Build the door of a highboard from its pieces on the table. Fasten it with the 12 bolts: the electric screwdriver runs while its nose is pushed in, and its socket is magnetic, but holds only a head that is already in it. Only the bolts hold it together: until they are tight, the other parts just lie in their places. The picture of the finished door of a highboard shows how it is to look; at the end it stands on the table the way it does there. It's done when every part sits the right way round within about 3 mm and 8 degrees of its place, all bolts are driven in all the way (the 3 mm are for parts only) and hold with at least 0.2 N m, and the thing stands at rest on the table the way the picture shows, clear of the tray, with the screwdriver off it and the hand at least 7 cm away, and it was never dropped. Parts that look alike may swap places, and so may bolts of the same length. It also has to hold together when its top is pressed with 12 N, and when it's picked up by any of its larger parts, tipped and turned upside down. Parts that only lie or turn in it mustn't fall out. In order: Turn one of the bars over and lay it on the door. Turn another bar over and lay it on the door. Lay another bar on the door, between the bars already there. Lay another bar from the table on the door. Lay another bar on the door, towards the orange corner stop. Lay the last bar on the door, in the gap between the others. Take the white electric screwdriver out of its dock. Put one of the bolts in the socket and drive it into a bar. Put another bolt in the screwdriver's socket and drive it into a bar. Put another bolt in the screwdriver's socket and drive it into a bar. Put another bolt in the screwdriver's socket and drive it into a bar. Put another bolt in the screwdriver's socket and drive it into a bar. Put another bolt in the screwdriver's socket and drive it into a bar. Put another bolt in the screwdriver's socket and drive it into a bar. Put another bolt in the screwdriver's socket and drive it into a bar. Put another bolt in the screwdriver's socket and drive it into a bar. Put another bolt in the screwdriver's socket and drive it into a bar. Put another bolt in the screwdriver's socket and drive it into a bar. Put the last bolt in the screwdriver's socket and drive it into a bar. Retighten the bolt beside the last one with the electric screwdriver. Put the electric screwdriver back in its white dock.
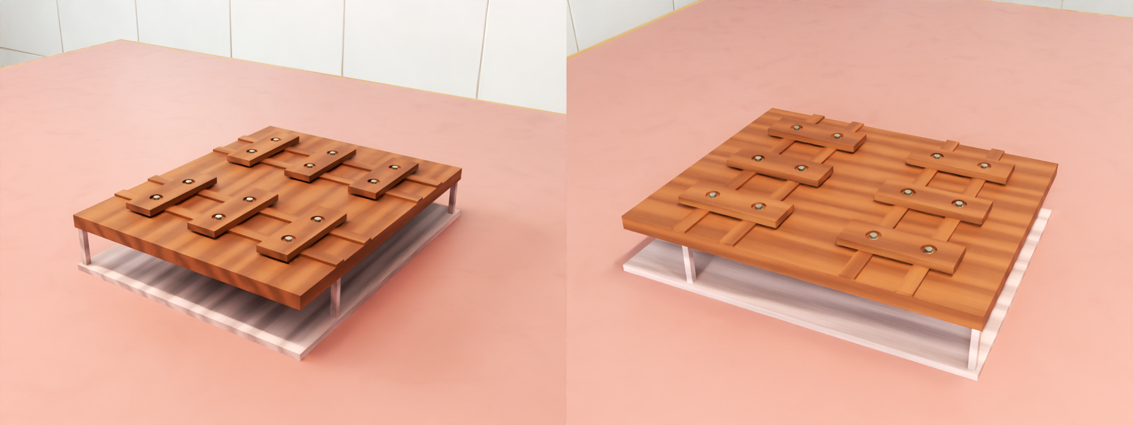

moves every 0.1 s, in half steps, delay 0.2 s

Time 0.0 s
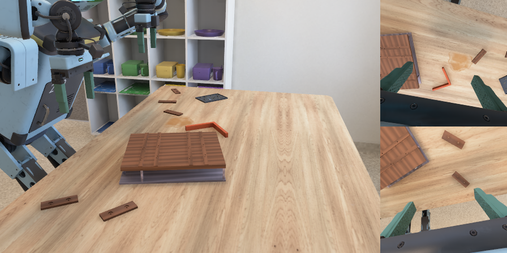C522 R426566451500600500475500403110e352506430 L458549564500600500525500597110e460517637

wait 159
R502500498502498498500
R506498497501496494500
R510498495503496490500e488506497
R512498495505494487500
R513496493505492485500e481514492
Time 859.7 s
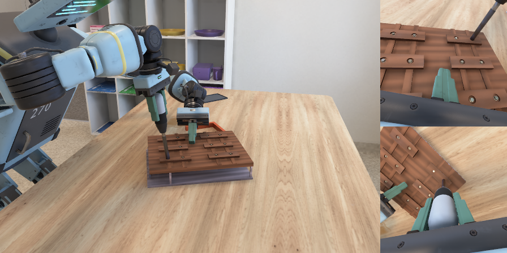C522 R477581468515599501457507410036e422539407 L499615497495555416400503508000e461583608

hold
hold
hold
hold
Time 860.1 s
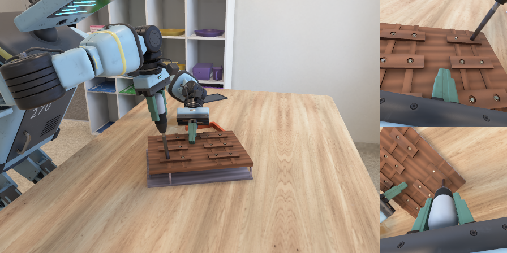C522 R477581468515599501457507410036e422539407 L499615497495555416400503508000e461583608

hold
hold
hold
hold
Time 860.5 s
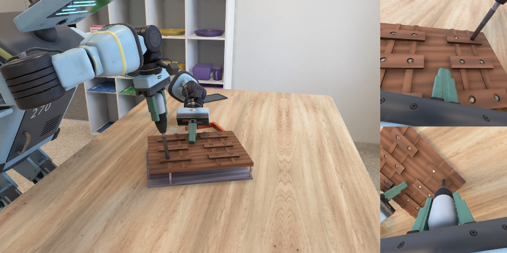C522 R477581468515599501457507410036e422539407 L499615497495555416400503508000e461583608

hold
hold
hold
hold
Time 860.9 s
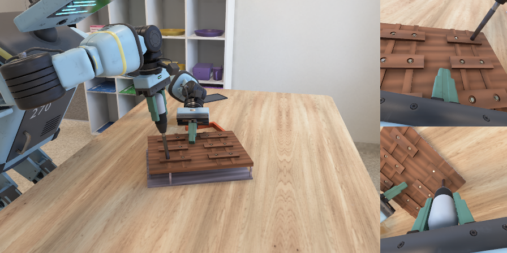C522 R477581468515599501457507410036e422539407 L499615497495555416400503508000e461583608

hold
hold
hold
R495492472
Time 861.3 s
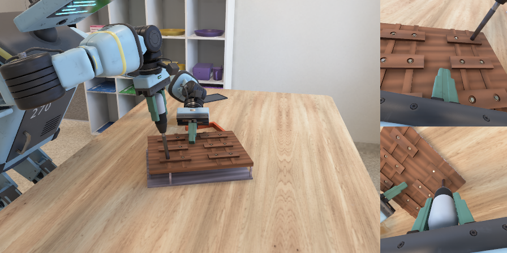C522 R477581468515599501457507410036e422539407 L499615497495555416400503508000e461583608

hold
R497492472504502504500
hold
R499492472
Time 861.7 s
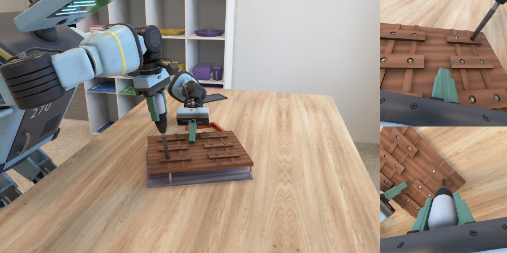C522 R477581468515599501457507410036e422539407 L499615497495555416400503508000e461583608

R499492472504502504500
hold
R499492472504502504500
hold
